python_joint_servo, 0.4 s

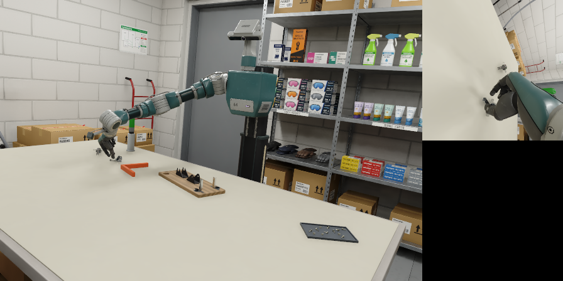R joints 61 34 -64 48 35 -111 94, 558 -403 38, -41 4 -91, -9 -100 0, 11, tips 15 28 124, 15 65 125, 6 43 75, -10 40 66, -21 39 59. Torso joints 680. Base. Camera 1478 867 420, -79 -59 -18, -61 79 9
arm.servo_j([1.061, 0.593, -1.112, 0.833, 0.608, -1.929, 1.643])
arm.gripper.move(0.011)
arm.move_thumb(0.015, 0.028, 0.124)
arm.move_index(0.015, 0.065, 0.125)
arm.move_middle(0.006, 0.043, 0.075)
arm.move_ring(-0.010, 0.040, 0.066)
arm.move_little(-0.021, 0.039, 0.059)
torso.move(0.680)
base.move(0.000, 0.000, 0.000)

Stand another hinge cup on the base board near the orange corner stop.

arm.servo_j([1.049, 0.545, -1.123, 0.733, 0.598, -1.897, 1.608])
arm.move_index(0.015, 0.066, 0.125)
